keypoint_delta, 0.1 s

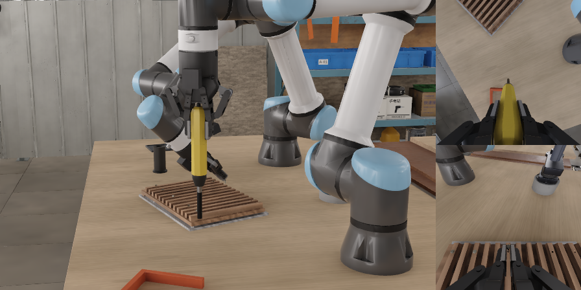R 0 460 1626, 62 70 36, 50 0 -87, 5. L -38 238 1178, 0 100 1, 97 0 -26, 29. Camera 539, 0 23 97, 100 0 0

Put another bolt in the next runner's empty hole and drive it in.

R500501500498500504502500496 L500499500491500503509500498
